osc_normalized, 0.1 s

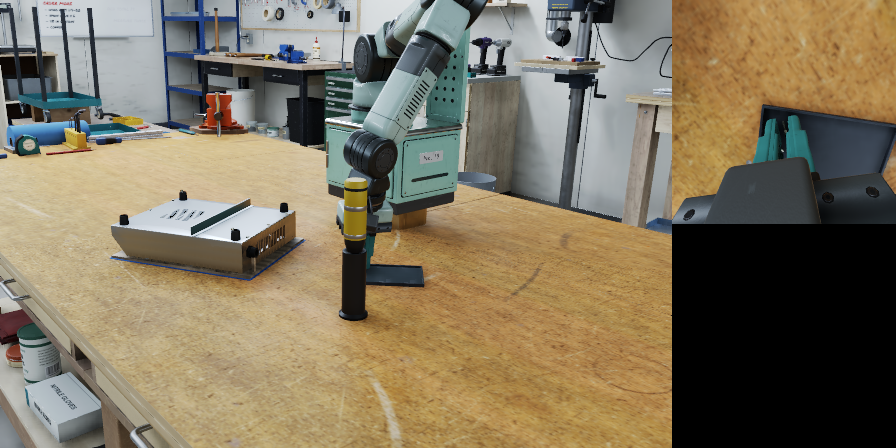R 293 233 780, -9 -19 -98, -91 42 0, 11. Camera 1094 1133 1217, -61 -74 -29, -78 63 1

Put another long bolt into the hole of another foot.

[0.000, 0.000, 0.000, 0.000, 0.000, 0.000, 1.00]
